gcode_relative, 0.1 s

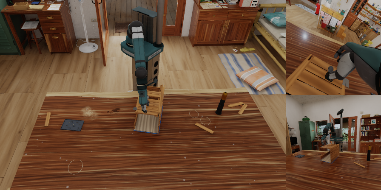R 557 557 238, -12 22 -97, 88 47 0, 23, tips 16 20 106, 17 73 108, 7 44 74. Base. Camera 1318 1153 1282, -56 -46 -69, -65 76 1

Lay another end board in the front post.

G91 G1 X11.5 Y-13.3 Z1.7 A0.1 B0.0 C-1.3 S23.7
